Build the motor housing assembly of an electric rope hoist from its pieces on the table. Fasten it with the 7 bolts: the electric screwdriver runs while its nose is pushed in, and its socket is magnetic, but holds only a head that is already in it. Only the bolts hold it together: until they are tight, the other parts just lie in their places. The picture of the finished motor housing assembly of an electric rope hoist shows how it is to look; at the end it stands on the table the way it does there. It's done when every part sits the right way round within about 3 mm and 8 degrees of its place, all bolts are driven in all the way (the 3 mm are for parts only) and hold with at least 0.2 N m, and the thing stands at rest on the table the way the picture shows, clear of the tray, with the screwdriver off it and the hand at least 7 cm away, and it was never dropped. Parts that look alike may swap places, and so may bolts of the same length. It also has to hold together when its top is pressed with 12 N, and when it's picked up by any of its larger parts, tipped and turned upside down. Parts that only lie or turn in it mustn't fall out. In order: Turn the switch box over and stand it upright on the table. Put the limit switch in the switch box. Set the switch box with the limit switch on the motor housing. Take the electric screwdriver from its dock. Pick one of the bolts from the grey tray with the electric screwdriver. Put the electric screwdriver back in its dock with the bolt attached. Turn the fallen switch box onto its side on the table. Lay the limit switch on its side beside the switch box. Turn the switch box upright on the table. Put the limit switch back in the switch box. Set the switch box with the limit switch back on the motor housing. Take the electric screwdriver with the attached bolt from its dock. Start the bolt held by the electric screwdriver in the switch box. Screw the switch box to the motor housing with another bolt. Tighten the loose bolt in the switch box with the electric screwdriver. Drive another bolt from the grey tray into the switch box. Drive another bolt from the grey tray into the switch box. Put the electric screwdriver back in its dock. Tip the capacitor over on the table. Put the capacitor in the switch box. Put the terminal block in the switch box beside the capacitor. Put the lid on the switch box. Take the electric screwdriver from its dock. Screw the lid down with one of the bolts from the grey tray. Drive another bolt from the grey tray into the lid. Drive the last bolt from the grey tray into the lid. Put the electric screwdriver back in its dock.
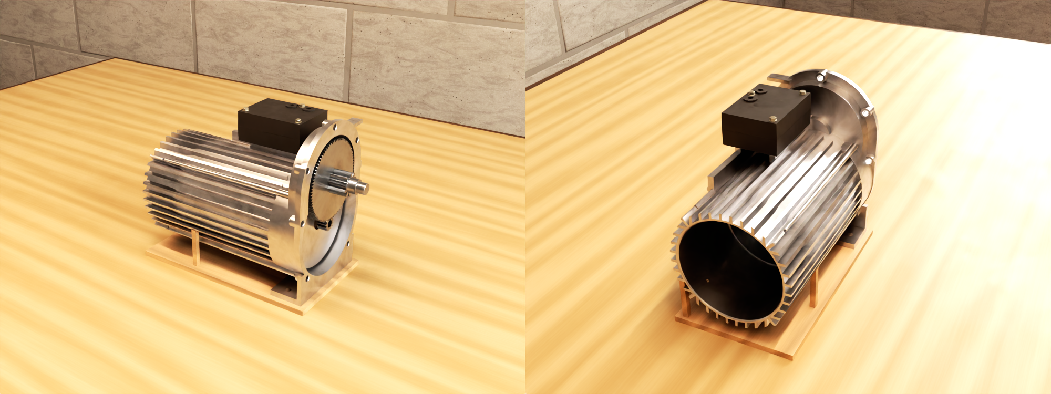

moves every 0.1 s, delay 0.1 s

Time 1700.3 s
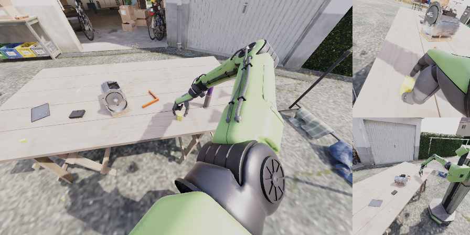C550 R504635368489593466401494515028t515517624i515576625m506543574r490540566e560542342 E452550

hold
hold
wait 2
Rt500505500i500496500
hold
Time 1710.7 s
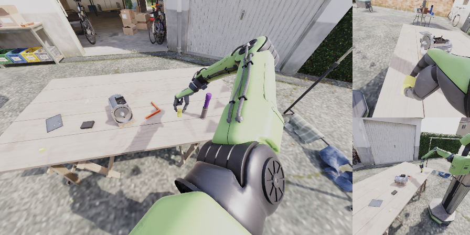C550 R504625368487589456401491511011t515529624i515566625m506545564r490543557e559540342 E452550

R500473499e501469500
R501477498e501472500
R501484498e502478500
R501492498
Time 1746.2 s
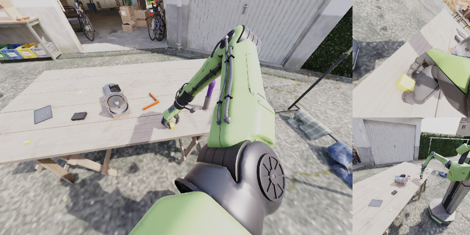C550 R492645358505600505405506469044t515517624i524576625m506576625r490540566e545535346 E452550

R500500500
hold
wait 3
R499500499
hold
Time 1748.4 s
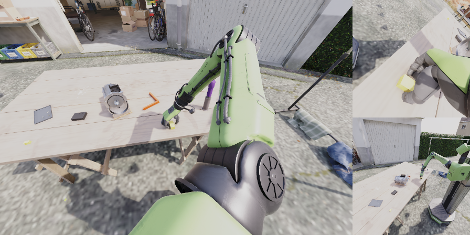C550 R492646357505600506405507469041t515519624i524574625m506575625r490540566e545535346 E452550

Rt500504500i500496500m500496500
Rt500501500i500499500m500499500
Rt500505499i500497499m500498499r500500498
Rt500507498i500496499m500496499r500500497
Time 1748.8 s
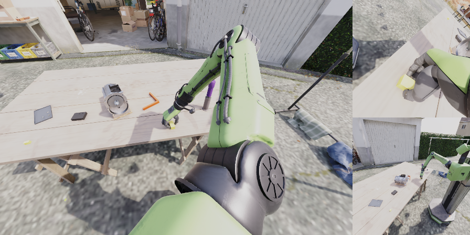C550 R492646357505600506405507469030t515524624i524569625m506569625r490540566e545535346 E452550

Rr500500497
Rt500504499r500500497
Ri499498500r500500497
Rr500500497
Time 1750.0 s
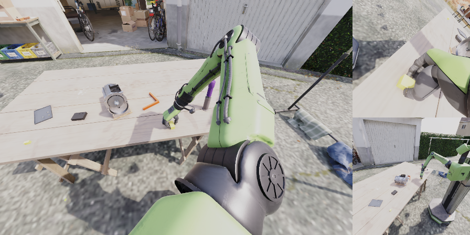C550 R492646357505600506405507469023t515528624i523566625m506566625r490542559e545535346 E452550

Rr500500498
hold
hold
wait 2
R500498500499500502500t501507499
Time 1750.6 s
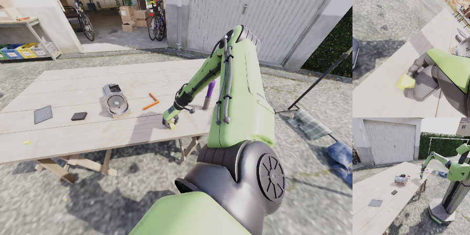C550 R492646357505600506405507469022t515528624i524565625m506566625r490542556e545535346 E452550

R500495501497500503500
R501490502495499504500
R501485502492498505500
R501479502490497505500
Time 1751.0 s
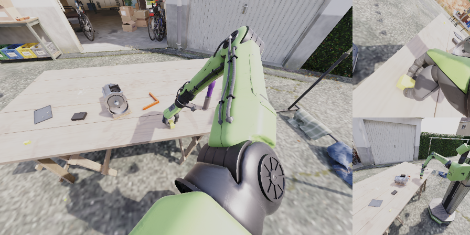C550 R492643358500600500405500468022t515528624i524565625m506566625r490542556e547535345 E452550

R501476501489496505500
R501482500492497503500
hold
hold
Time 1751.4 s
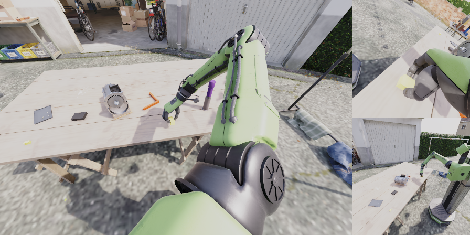C550 R493634358495599487407490465022t515528624i524565625m506566625r490542556e550535344 E452550

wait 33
Rm500497499
hold
hold
hold
hold
hold
hold
hold
hold
hold
hold
R500498500
R500492500
R500484500e500485500
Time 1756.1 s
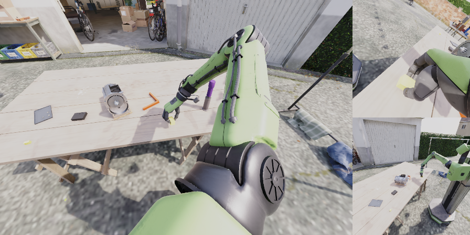C550 R493634358495599487407490465022t515528624i524565625m506566625r490542556e550534344 E452550

R500478499e500479500
R500477499e500478500
R500480499e500481500
R500487500
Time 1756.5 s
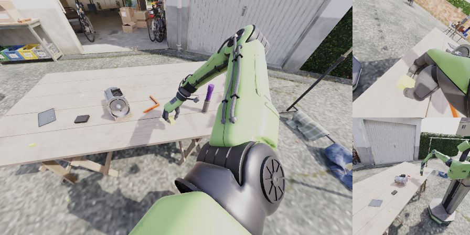C550 R493634358495599487407490465022t515528624i524565625m506566625r490542556e550534344 E452550

hold
hold
R500500500
hold
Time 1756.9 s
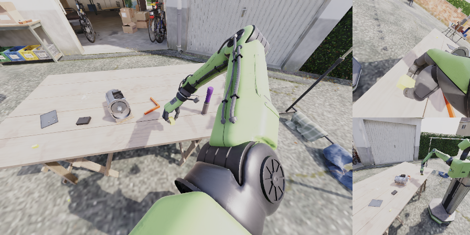C550 R493634358495599487407491465022t515528624i524565625m506566625r490542556e550534344 E452550

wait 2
R500499501
R503499510501501499500
R506497521502503498500
R509495532503505497500
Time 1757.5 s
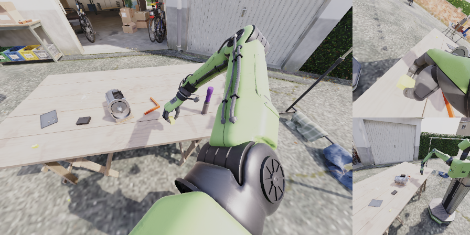C550 R493634360495599488407491465022t515528624i524565625m506566625r490542556e550534344 E452550

R511492539504506496500
R511489541505507496500
R511488540505507496500
R512486539505507496500
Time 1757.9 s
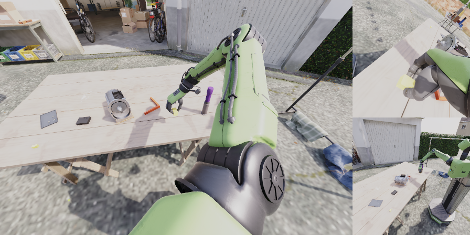C550 R498631375500600494404498473022t515528624i524565625m506566625r490542556e548534345 E452550

R513484539505507496500
R514482538505507497500
R513480536505507497500
R512478535506507497500
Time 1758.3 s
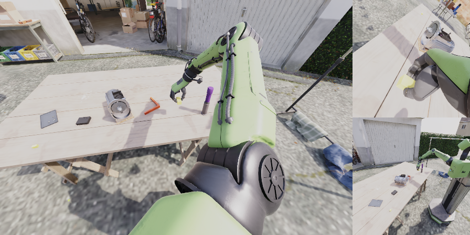C550 R504624393505600501401505484022t515528624i524565625m506566625r490542556e545533345 E452550

R512476535506507497500
R513473534506507497500
R512472531506506497500
R510476524505505498500
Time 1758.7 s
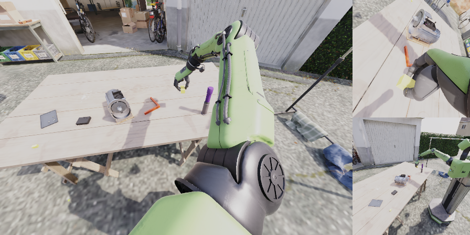C550 R510613408509599509401510495022t515528624i524565625m506566625r490542556e542532346 E452550

R508482517504504498500
R504490510
R501496503
hold
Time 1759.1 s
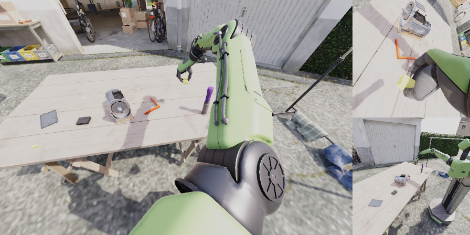C550 R514605416513598513401513502022t515528624i524565625m506566625r490542556e540532346 E452550

hold
hold
R498500499 B501500503
R493500499 B504500512
R482499497501498500500 B509500526
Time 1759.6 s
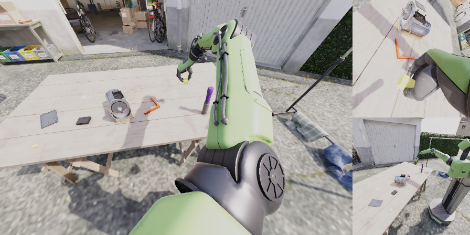C550 R513605416513598513401513502022t515528624i524565625m506566625r490542556e539532346 E452550

R469498495501496499500 B514500538
R465498494501496498500 B518501547
R469498494501496498500 B520501555
R476498494502497499500 B522501560
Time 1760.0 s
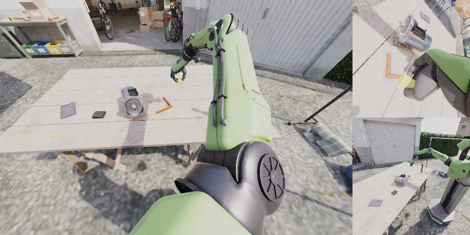C550 R503604414513598515401514497022t515528624i524565625m506566625r490542556e535528346 E452550

R483498494501498499500 B523501564
R487498495501498499500 B522501564
R492499497 B521501562
R501498499 B519501557
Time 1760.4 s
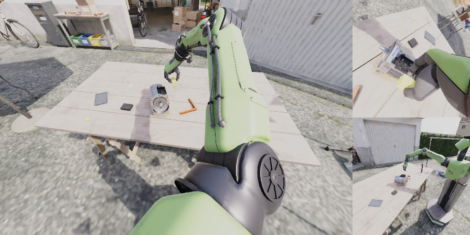C550 R495604412515597517401516494022t515528624i524565625m506566625r490542556e530526346 E452550

R509499501500501501500 B517500548
R518501503499503502500 B513500538
R525501506499503502500 B508500527
R530501506499503502500 B503500514
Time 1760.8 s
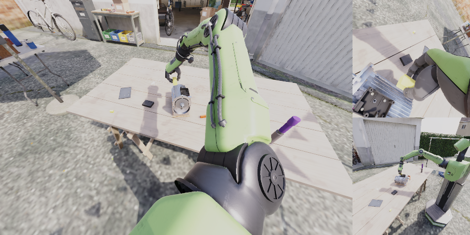C550 R498604413514598517401515495022t515528624i524565625m506566625r490542556e533527346 E452550

R532501506499504502500
R529501504498504501500
R519501503499503500500
R507501502
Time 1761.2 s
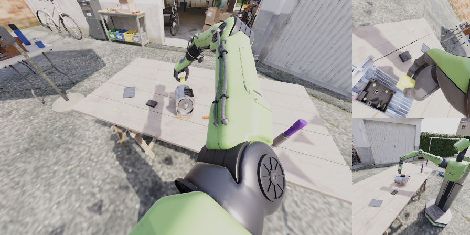C550 R510605416512598514401512501022t515528624i524565625m506566625r490542556e538531346 E452550

R501500501
R501499500
R502499500
R502500500
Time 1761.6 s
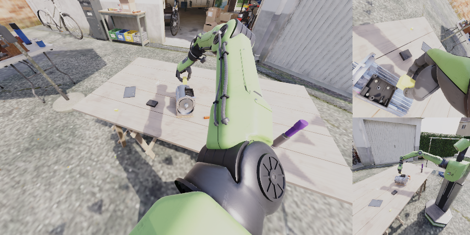C550 R513605416513598514401512502022t515528624i524565625m506566625r490542556e540531346 E452550

R501500500
hold
hold
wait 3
R500500500500501500500
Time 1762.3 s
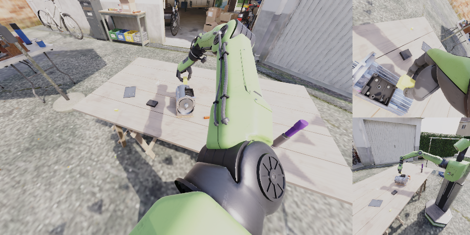C550 R513605417513598514401513502022t515528624i524565625m506566625r490542556e540532346 E452550

hold
hold
R500499499
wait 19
R500500499500500500500
hold
hold
hold
